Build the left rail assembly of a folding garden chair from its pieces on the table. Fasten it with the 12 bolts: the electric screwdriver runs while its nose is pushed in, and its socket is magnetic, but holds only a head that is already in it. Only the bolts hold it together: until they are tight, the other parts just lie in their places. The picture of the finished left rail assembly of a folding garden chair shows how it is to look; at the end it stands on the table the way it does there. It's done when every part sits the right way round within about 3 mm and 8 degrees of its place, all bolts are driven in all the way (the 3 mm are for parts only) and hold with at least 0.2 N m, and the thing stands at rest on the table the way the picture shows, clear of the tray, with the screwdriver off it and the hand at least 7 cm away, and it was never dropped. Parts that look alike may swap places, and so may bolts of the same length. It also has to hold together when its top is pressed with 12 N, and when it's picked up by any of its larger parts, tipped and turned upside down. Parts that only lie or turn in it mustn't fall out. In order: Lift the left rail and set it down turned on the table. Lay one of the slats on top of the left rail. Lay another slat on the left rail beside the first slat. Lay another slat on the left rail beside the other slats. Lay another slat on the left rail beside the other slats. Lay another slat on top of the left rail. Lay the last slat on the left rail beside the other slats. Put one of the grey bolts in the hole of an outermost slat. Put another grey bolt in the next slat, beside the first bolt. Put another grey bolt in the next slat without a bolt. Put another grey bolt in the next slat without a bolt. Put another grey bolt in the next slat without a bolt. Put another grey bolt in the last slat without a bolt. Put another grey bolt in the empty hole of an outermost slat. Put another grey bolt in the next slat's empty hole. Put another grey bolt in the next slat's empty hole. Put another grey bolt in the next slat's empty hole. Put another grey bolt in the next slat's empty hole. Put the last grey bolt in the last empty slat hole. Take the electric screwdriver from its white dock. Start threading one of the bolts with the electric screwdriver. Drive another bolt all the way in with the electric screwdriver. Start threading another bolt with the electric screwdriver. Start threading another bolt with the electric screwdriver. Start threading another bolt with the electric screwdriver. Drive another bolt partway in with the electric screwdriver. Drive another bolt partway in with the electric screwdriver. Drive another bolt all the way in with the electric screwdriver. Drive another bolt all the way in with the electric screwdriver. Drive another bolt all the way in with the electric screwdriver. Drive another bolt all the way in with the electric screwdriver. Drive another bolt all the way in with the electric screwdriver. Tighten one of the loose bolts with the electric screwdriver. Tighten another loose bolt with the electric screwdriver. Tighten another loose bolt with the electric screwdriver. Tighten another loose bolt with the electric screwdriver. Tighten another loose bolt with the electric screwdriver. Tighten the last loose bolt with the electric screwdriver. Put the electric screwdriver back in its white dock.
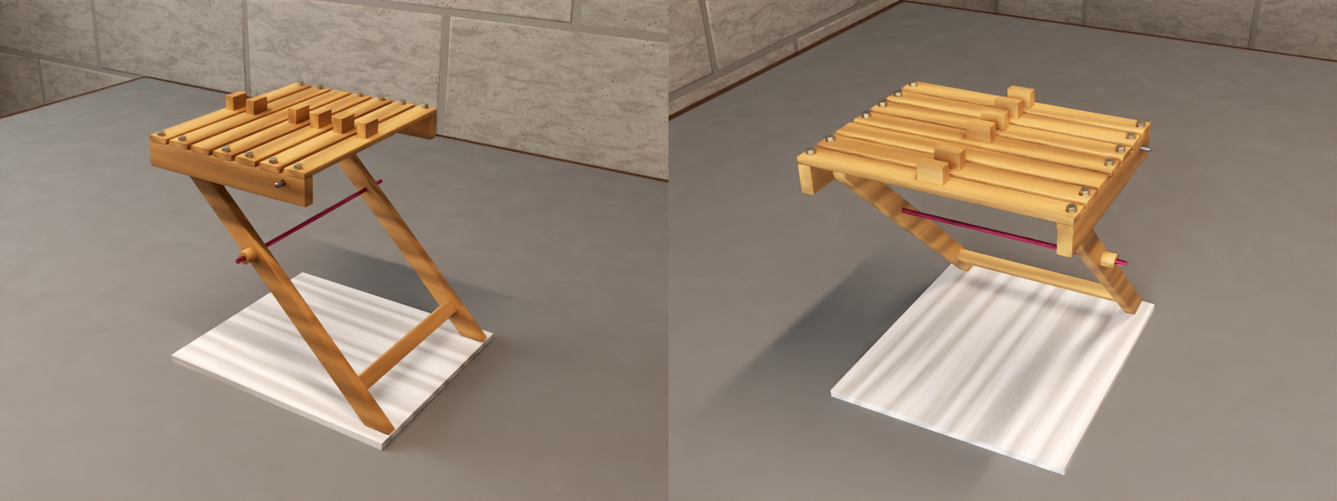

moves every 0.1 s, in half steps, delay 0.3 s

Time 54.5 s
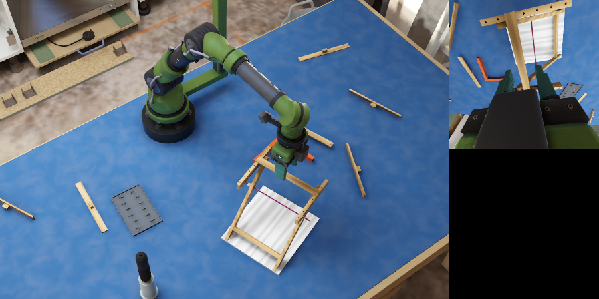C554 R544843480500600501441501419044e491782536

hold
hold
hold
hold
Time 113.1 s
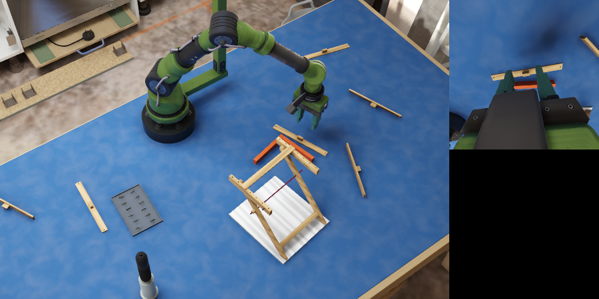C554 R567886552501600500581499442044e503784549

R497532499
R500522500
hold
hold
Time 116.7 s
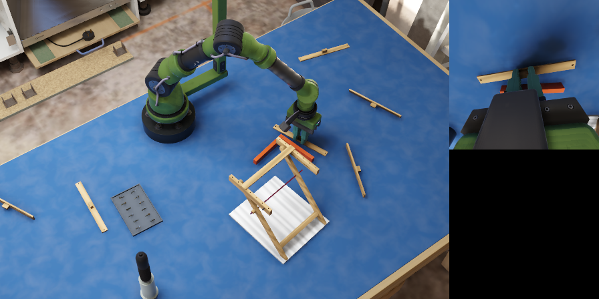C554 R564899547501600500581500442017e507788545

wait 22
R500498500
R500490500
R501476497
R507458491499506498500
R515442480498514496500
R531434460496526491500
R544434441493536488500
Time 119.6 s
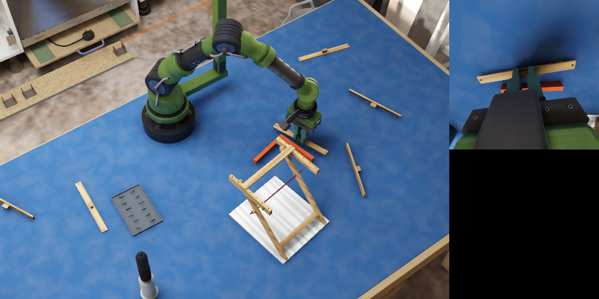C554 R564897547501600500581500442017e506787545

R548436431492540486500
R546436425491536484500
R540436421488530483500
R533434420488526483500
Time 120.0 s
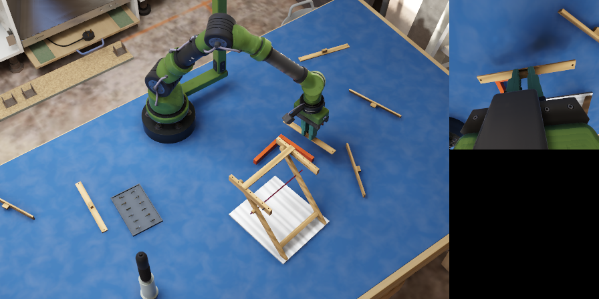C554 R570884539506600497570493428017e502784546

R526432419489522485500
R519430418490518487500
R510428422490516487500
R501426423491518489500
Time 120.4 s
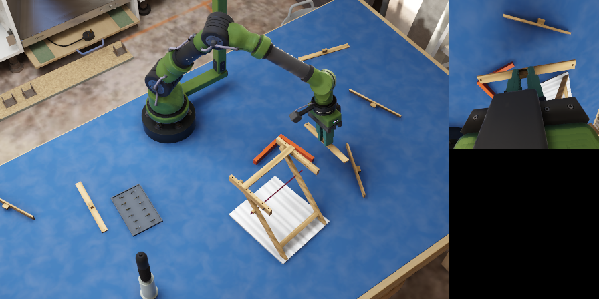C554 R578870522516598487549481415017e500783546

R489424424496524491500
R478426429504532494500
R465430435511544495500
R454440439516552497500
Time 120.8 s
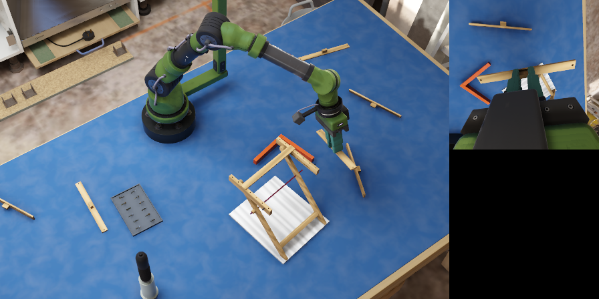C554 R581854505522595478535471411017e497782545

R446456445522556499500
R440474452524560500500
R436488454523562503500
R436496454522562506500
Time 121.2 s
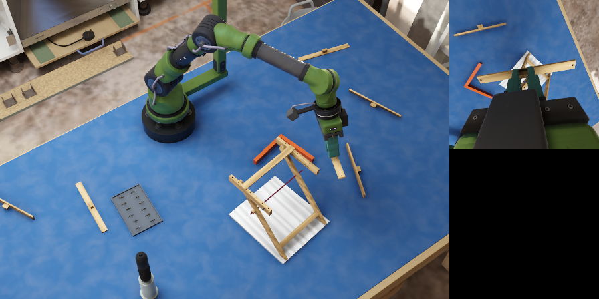C554 R574839491519596478505476403017e495782542

R434508453521562508500
R431518452519560509500
R440532458517552508500
R456538469511540506500
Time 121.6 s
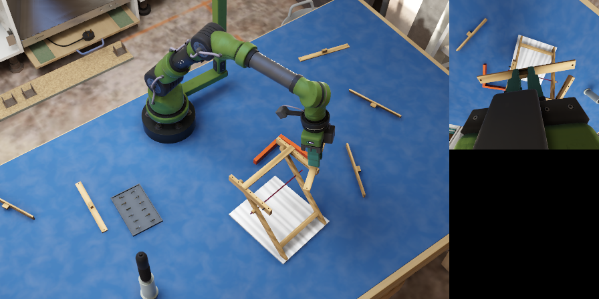C554 R560835480509599488462493408017e495784536

R473538483506522504500
R489528494
hold
R502504499500500500500
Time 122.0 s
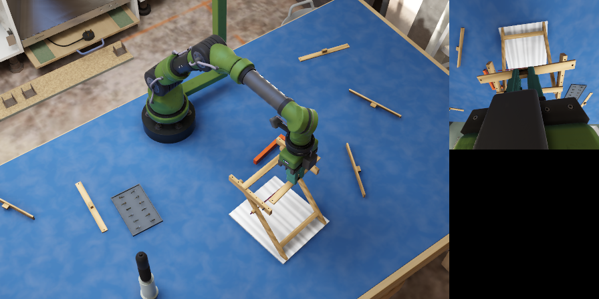C554 R548841472501600499430500429017e495787530

R502500499
R500500500
hold
hold
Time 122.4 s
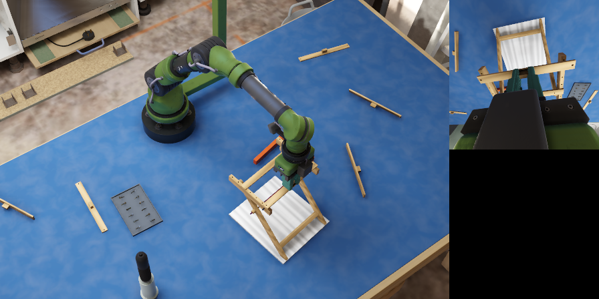C554 R547845471501600500428500431017e495787530

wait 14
R503506501
R506510504
R509514505
R506516504
R503514501
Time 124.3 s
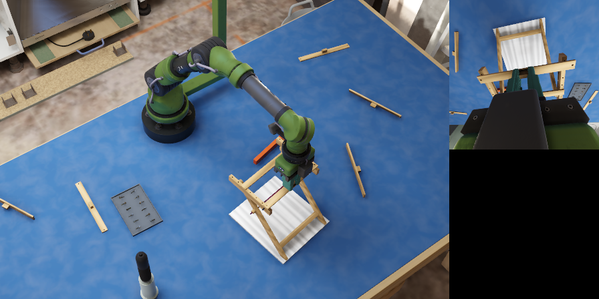C554 R547846471501600500428500431017e495787530

R502508499
R500506500
hold
hold
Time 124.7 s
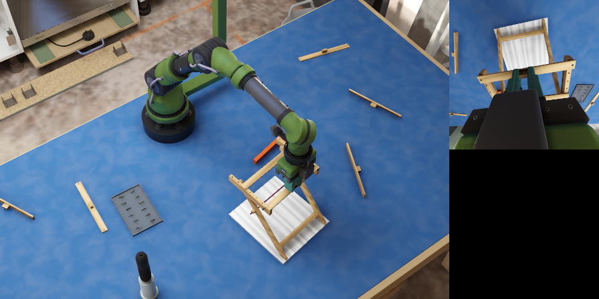C554 R548849472501600500428500431017e496788530

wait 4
R500500500501500502515
R500500500501500502513
R500500500500500500500
hold
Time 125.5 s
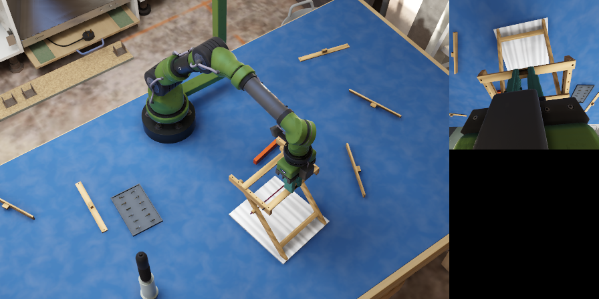C554 R548849472501600500428500431017e496788530

hold
hold
hold
hold
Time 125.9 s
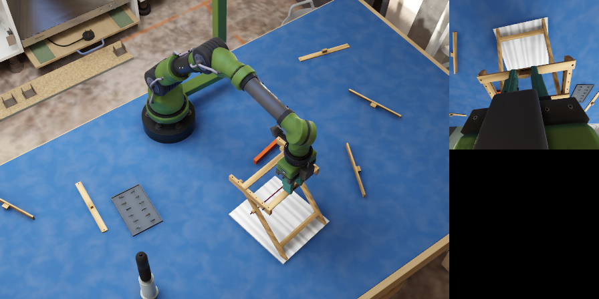C554 R548849472500600500428500431030e496788529

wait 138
R500494500
R502482499
R512466503497494499504
R530452513495486498500
R555452526491476495500
R580468539488466492500
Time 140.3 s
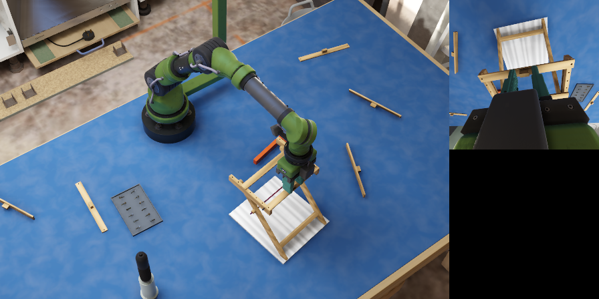C554 R548847471500600500428500431030e496788529

R595488548485460491505
R598502555490460491500
R595516559492464492503
R590532561498466494500
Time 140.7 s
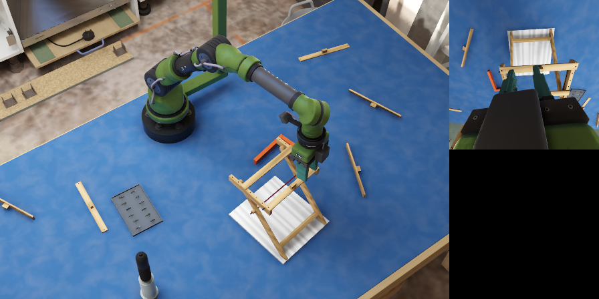C554 R559839477504600494440498420034e499788532

R579548561501468497500
R569562559504470500500
R562574556505470502505
R555582552503470503500
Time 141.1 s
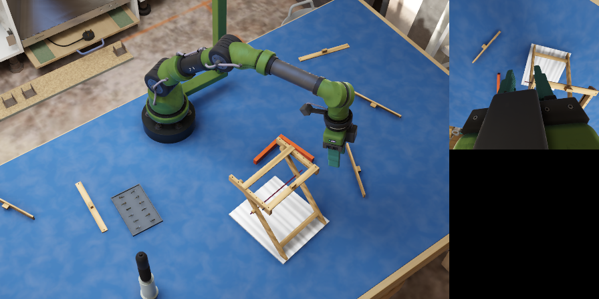C554 R579842489512599490464495407038e507793535

R553584551501468502500
R552586554501468502500
R552586554502470499500
R550584555504474498500
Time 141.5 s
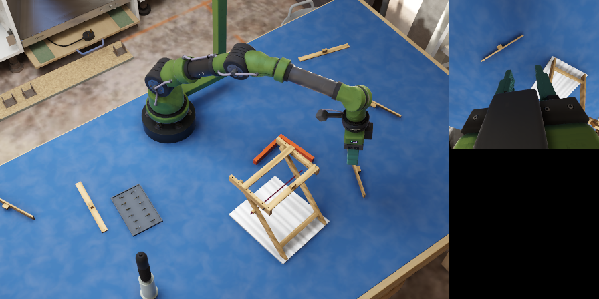C554 R593857501511599496486497401043e516801536

R541580550504480498500
R529576537503486497500
R517562523501492497500
R509544511
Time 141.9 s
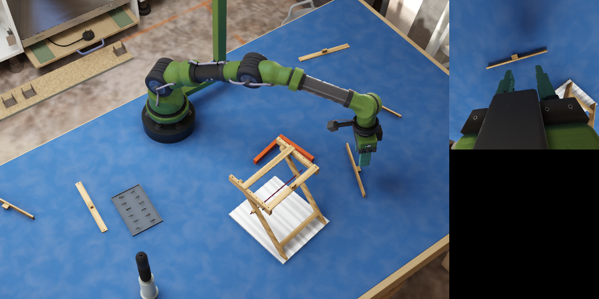C554 R604875513511599500508499400043e524812538

R503524503
R500510500
hold
hold
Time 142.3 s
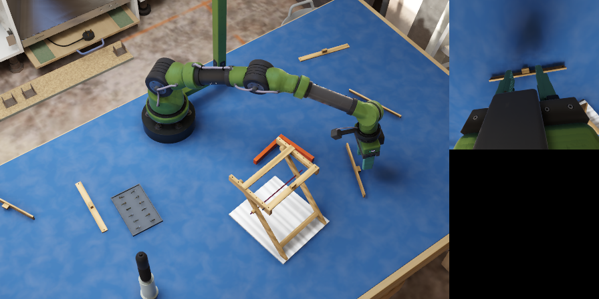C554 R608889519512599502515500401043e528819539

hold
hold
hold
hold
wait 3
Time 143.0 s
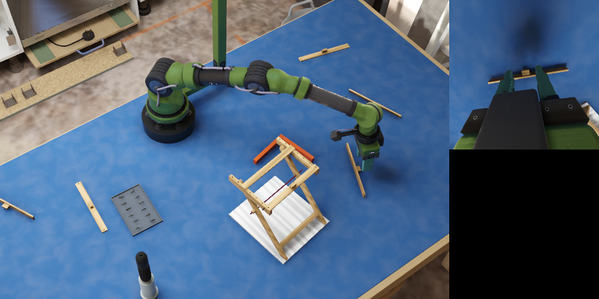C554 R608890519513599502515500401043e528819539

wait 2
R499508498
R499516498500498500500
R499524498
R498528501
R496524500
R493518499
R490510498
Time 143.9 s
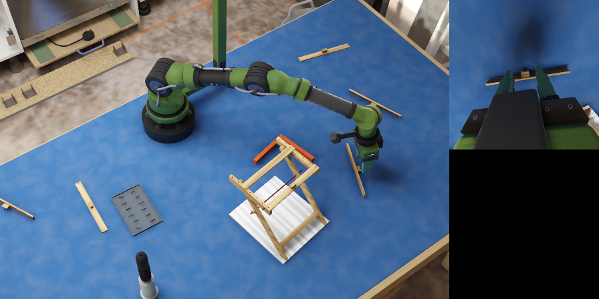C554 R608893519513599502516500401043e528820539

R484504498
R481500497
R480502498
R480500498
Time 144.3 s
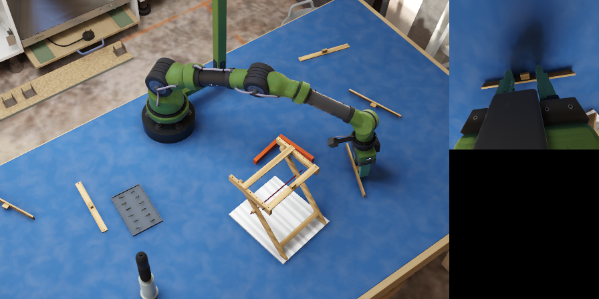C554 R607897519512599502516500401043e528820538

R479500496
R486504497
R491510500
R496508500
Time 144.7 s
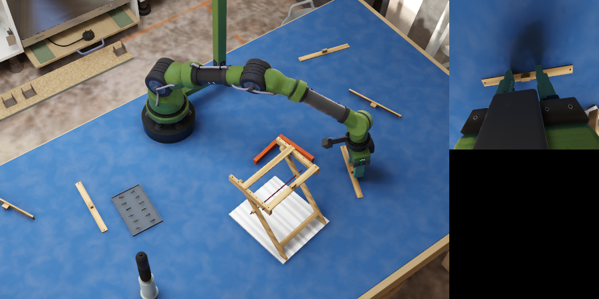C554 R603897518513599502516500401043e525814537

hold
hold
hold
hold
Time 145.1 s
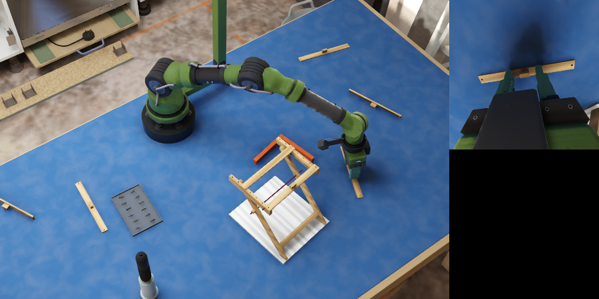C554 R600899518513599502516500401043e524813536

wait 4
R500500500500500500460
R500500500500500500460
R500500500500500500460
hold
hold
R500500500500500500468
hold
hold
hold
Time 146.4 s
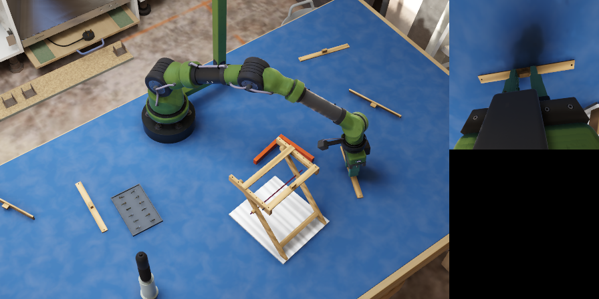C554 R600899518513599502516500401018e524813536

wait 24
R500496500
R500486500
R501472497
R499450492499502498500
R495430483499504498500
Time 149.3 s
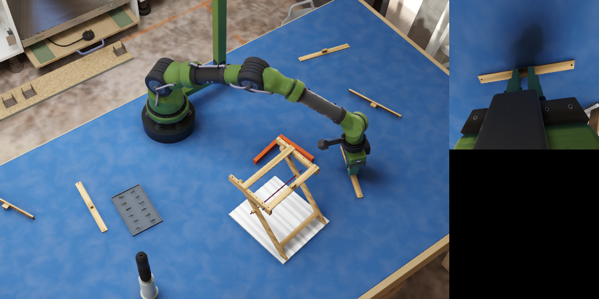C554 R600898518513599502516500401017e524813536

R489414470496506495500
R484406459492508492500
R482402453492508491500
R482404453492506491500
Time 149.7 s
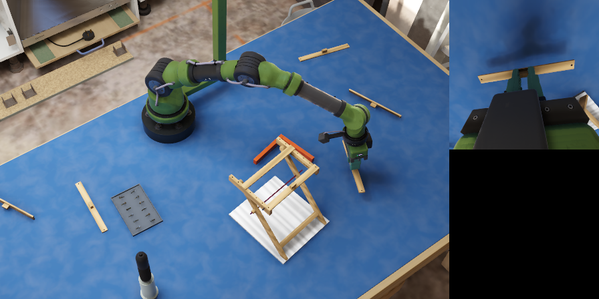C554 R600886515514599501514499401017e521808537

R479404452489506490500
R478404455489508490500
R471406454492510491500
R461412456494516492500
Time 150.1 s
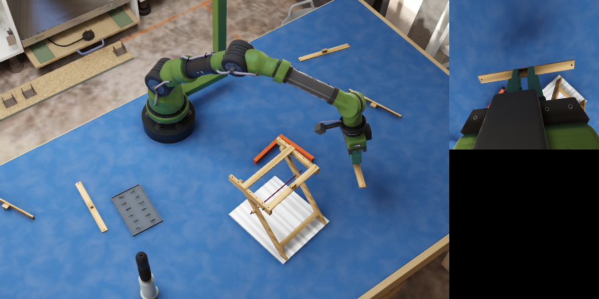C554 R596865505521598494509492401017e513798537

R448420455497524493500
R434430454502534495500
R421446454509542496500
R413462455513548499500
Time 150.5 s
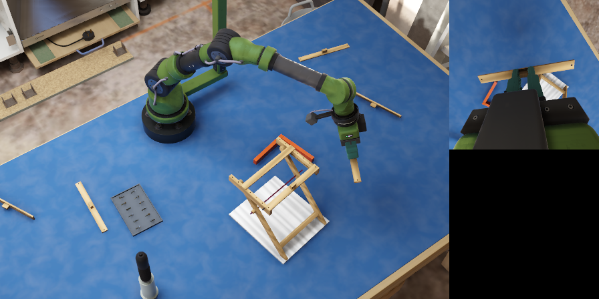C554 R588846495527595485498485401017e505789538

R405480456517552504500
R399494459518554507500
R398508461517552510500
R404518465516548511500
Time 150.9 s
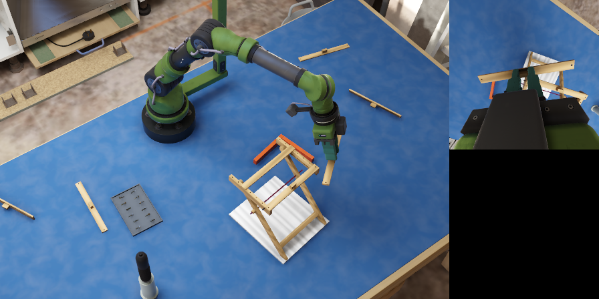C554 R571835486524596483466492406017e495782539

R420532472513538510500
R442538482508528508500
R469536489503514503500
R489526494
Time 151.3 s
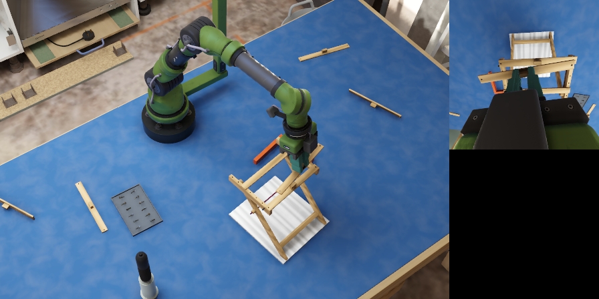C554 R550837477512599489434500425017e489779539

R497514499
R501504502501500502500
hold
R502500499500500500500
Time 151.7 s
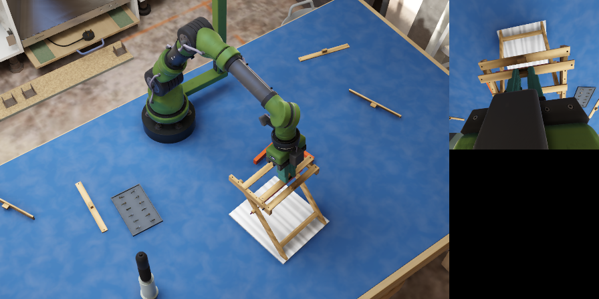C554 R544844475509599491428500431017e487779538

hold
hold
hold
hold
hold
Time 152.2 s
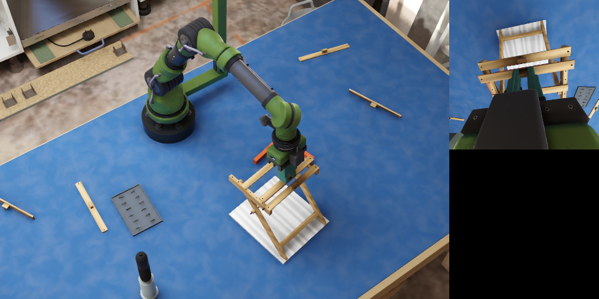C554 R544844475509599491428500431017e487779538

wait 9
R500506500
R501514502
R501518502
R500518500
R500514500
R500508500
R500504500
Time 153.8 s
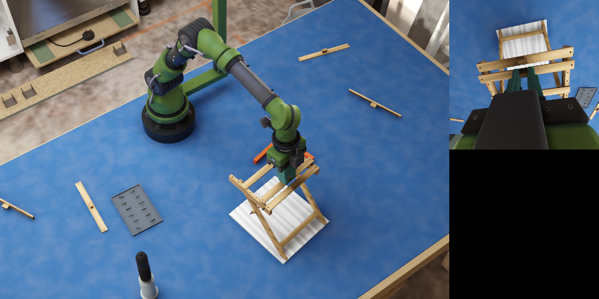C554 R545847476509599491428500431017e487779538

hold
hold
hold
hold
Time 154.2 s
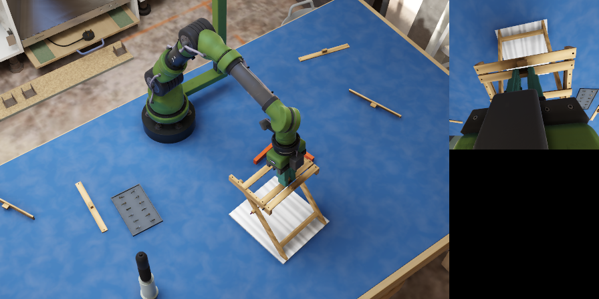C554 R545849476509599491428500431017e488779538

R500502500501500502515
R500502500501500502513
hold
hold
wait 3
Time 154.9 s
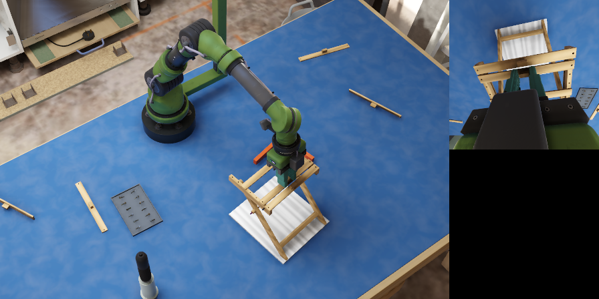C554 R545849476508599491428500431029e488780537

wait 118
R500496500
R500484500
R491468495500502500504
R472454486498508501500
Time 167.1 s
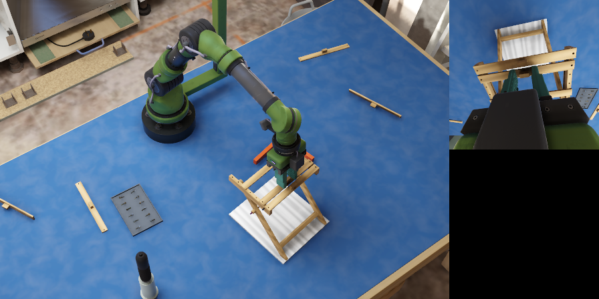C554 R545849476508599491428500431030e488780537

R449456474498514501503
R424470461498520501500
R404488455498526501500
R398502457498528501500
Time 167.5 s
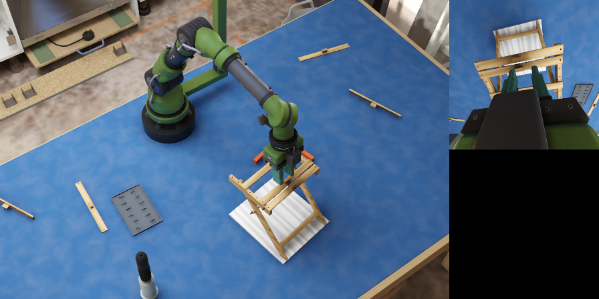C554 R541841474508599490425499434031e486779538

R396510462501530502503
R393520470505530502500
R394528481508528503505
R395536489510528502500
